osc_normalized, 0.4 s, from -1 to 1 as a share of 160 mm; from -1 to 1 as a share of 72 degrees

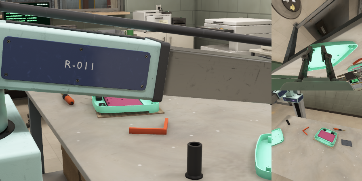R 912 -46 54, 0 37 -93, -85 49 20, 26. Base. Camera 68 -632 473, 39 89 -23, 91 -41 -1

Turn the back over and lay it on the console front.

[0.059, -0.056, -0.027, 0.260, 0.130, -0.184, 0.32, 0.000, 0.000, 0.000]
